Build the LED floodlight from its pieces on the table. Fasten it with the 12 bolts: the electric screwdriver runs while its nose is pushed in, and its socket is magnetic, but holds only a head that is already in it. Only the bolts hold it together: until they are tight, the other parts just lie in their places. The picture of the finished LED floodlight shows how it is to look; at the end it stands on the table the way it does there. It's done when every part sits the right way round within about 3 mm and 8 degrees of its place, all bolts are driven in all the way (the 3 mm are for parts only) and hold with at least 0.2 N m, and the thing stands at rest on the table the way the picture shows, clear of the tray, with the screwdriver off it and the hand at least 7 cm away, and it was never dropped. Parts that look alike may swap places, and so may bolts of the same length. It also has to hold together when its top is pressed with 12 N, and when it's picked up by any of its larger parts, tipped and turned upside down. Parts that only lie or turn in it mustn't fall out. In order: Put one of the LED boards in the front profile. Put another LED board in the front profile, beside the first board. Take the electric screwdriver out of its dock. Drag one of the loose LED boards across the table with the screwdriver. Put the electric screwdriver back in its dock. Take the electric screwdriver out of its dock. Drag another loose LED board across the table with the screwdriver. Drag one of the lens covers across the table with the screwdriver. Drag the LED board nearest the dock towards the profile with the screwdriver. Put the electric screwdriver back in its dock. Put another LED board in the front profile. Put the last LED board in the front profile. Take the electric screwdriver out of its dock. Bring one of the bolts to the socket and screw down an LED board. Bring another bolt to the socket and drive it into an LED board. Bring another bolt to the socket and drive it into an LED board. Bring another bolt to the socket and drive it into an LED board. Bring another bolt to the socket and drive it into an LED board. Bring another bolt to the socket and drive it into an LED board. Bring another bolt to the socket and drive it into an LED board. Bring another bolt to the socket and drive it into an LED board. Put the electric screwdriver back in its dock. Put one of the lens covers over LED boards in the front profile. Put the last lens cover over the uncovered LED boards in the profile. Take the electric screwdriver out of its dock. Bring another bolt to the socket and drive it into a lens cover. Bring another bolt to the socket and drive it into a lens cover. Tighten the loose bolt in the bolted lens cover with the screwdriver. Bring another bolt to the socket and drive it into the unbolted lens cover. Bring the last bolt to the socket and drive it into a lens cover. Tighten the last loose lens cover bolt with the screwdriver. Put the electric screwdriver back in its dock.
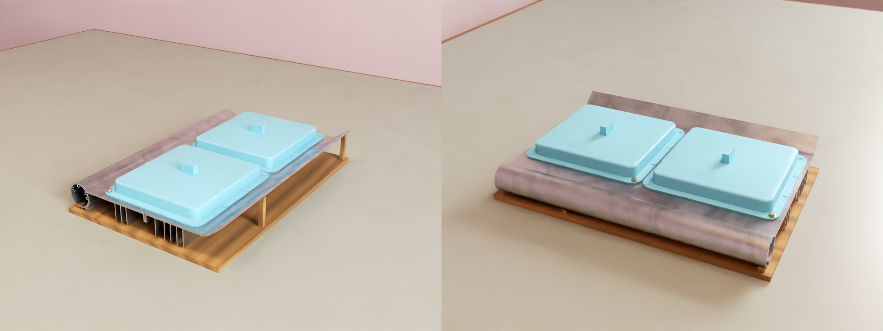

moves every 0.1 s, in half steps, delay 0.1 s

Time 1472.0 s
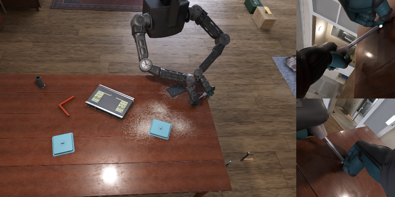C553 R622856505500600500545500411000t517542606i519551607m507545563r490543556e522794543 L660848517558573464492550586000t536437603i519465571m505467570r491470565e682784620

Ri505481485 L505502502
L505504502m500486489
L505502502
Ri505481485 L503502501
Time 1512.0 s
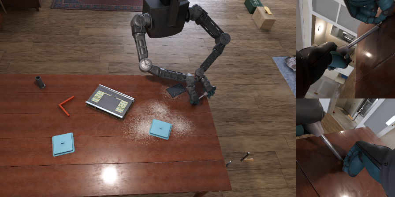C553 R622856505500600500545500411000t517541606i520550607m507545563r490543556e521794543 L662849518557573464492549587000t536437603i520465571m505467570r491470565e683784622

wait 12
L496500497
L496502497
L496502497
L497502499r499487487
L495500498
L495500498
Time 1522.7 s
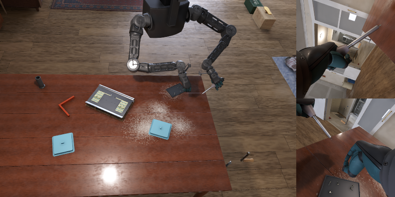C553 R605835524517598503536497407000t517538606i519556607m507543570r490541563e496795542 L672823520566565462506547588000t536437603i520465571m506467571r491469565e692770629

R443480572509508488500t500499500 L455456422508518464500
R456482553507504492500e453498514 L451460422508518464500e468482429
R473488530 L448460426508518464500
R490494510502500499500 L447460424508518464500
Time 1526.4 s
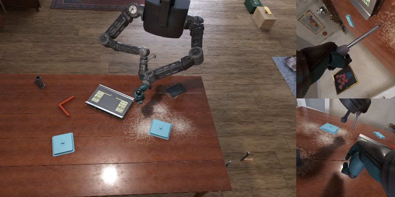C553 R523831541526596490465500406003t517534607i518560608m507543574r490540566e440796610 L509797458518506402598494517000t536437603i520465571m506467570r491469565e608757535

B500500424
B500500428
B500500434
B500500440
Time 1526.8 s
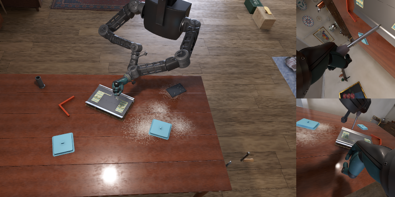C553 R501831551523596485445500416003t517534607i518560608m507543574r490540566e437796638 L469797473495506400600494495000t536437603i520465571m506467570r491469565e583757526

Lr499488487 B500500446
B500500454
B500500462
B500500471
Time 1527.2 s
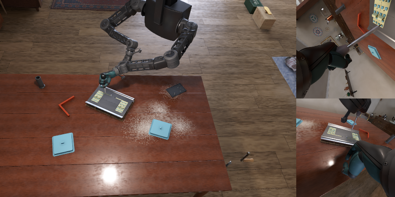C553 R488831561521596481433500426003t517534607i518560608m507543574r490540566e438796657 L445797489480506402598494480000t536437603i520465571m506467570r491469565e564757523

B500500479
B500500488
hold
hold
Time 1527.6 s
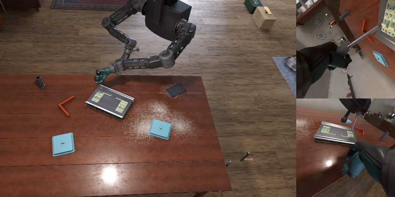C553 R484831565520596480429500429003t517534607i518560608m507543574r490540566e439796665 L437797495475506403596494474000t536437603i520465571m506467570r491469565e556757523

hold
hold
hold
L500498500502500499500
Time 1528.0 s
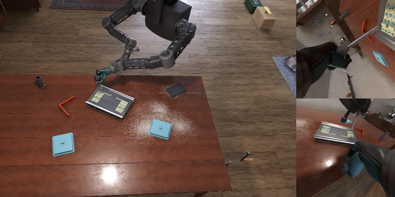C553 R484831564519596480429500429003t517534607i518560608m507543574r490540566e439796665 L437797495475506403596494474000t536437603i520465571m506467570r491469565e556757523

hold
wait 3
Li502491486
hold
L500500500m499486490
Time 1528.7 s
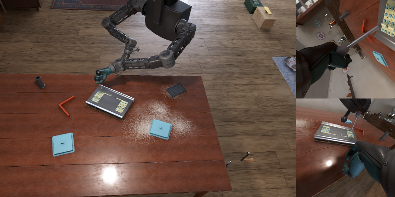C553 R484831564520596480429500429003t517534607i518560608m507543574r490540566e439796665 L437797495475506404596494474000t536437603i520465571m506467570r491469565e556757523

L498510501
L496524502
L496534502
L500540500
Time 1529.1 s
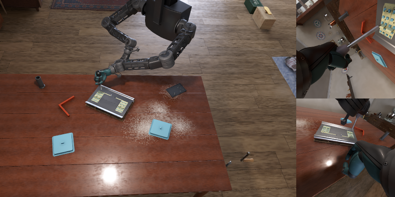C553 R484831564519596480429500429003t517534607i518560608m507543574r490540566e439796665 L437801495475506403596494474000t536437603i520465571m505466571r491469565e555759524

L502540499
L500532500
L498518501
Li501491486m500487489
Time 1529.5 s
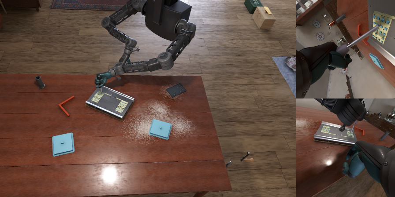C553 R484831564519596480429500429003t517534607i518560608m507543574r490540566e439796665 L437808495474506404596494474000t536437603i520465571m505466571r491469565e554764526

hold
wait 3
Lm500486490
hold
hold
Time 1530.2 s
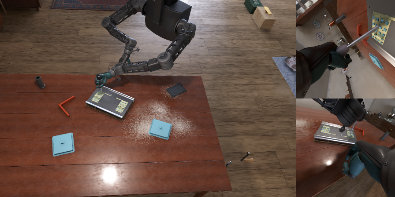C553 R484831564520596480429500429003t517534607i518560608m507543574r490540566e439796665 L437808495475506404596494474000t536437603i520465571m505466571r491469565e554764526

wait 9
Li502491486
hold
hold
hold
hold
hold
Lm500487489
hold
hold
hold
Li501491486
hold
hold
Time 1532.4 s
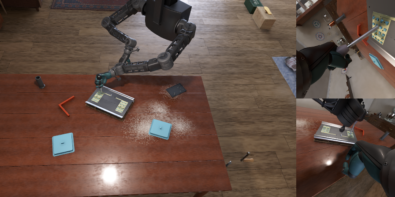C553 R484831564520596480429500429003t517534607i518560608m507543574r490540566e439796665 L437808495475506404596494474000t536437603i520465571m506467570r491469565e554764526

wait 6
Lr499487488
L499500498
L499504498
L499508498
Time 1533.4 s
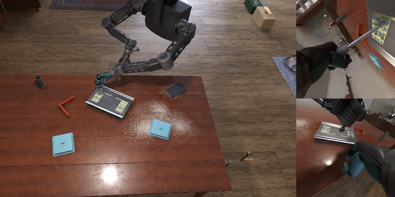C553 R484831564520596480429500429003t517534607i518560608m507543574r490540566e439796665 L437809495475506403596494474000t536437603i520465571m506467570r491469565e554764526

L497510499
L497508499
hold
L499500498m500486490
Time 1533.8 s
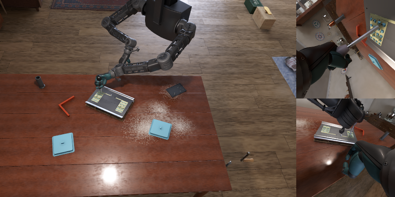C553 R484831564519596480429500429003t517534607i518560608m507543574r490540566e439796665 L436811495475506403596494474000t536437603i520465571m506467570r491469565e554765527

L500502500
hold
L498502501
L498502501
